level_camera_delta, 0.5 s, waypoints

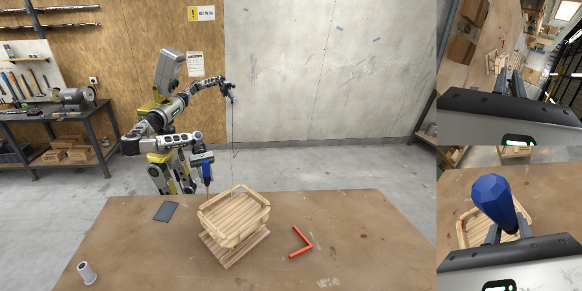R -73 603 725, 26 61 -75, -95 0 -32, 32. L 79 454 1422, 37 42 -83, 17 -91 -39, 13. Base. Camera 944, -2 51 86, 100 4 0

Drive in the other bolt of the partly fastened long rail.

R526467519499489499490 L500500501500500500500 B500500500
